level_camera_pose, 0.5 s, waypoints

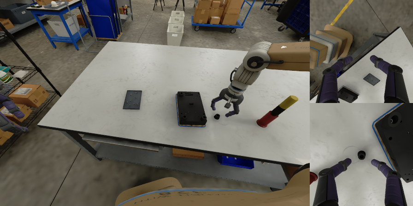R 337 521 378, 0 100 0, -79 0 61, 50, tips 0 -33 146, 0 33 147. L -370 298 183, -1 100 0, -65 0 76, 44, tips 0 30 146, 0 -30 146. Base. Head -15 50. Camera 576, 0 77 64, 100 0 0
R584630344500600500421500561050t500500500i500500500 L407575296499600500435500576044t500500500i500500500 B500500500 E500500

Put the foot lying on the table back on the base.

R584635344500600500421500561033t500507499i500489498 Lt500501500 E501500
